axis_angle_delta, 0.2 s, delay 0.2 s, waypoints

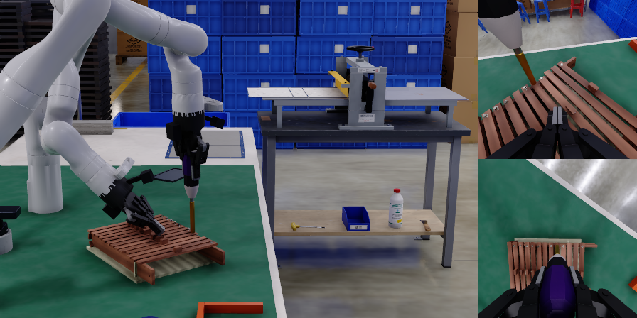R 504 -34 221, 3 9 -100, 57 -82 -6, 34. L 417 -69 86, 71 0 -70, -9 -99 -9, 0. Camera 585 -1731 669, 2 97 -24, 100 -2 0

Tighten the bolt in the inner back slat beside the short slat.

right position: 0.0 0.2 -0.4; rotation: -0.83 0.56 0.06 0.4; gripper: 2.4
left position: 0.0 0.0 -0.2; rotation: 0.59 0.62 -0.52 0.5; gripper: 0.0
